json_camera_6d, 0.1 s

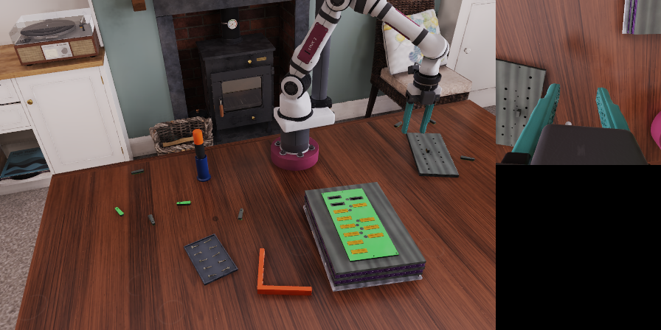R 489 -107 1183, 2 81 58, -100 2 0, 42. Camera 1604, -5 -81 -59
{"arm": {"position": [0.489, -0.107, 1.183], "rotation": [0.008, 0.581, -0.814, -1.000, 0.018, 0.003], "gripper": 0.042}}

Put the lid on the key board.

{"arm": {"position": [0.526, -0.108, 1.223], "rotation": [-0.026, 0.587, -0.809, -0.999, 0.013, 0.042], "gripper": 0.039}}
